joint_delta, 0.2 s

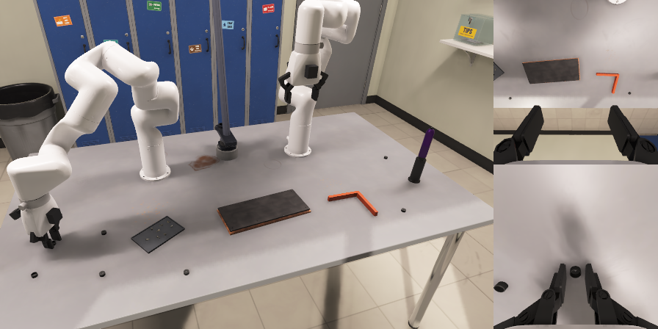R joints 2 32 -50 125 39 40 -136, 377 -682 27, 0 1 -100, -86 50 0, 28. L joints 63 -27 -24 112 -11 93 -139, 359 157 399, 1 0 -100, 0 100 0, 89. Camera 1318 -363 816, -80 28 -54, 32 95 2

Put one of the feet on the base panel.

R501499499500499500501482
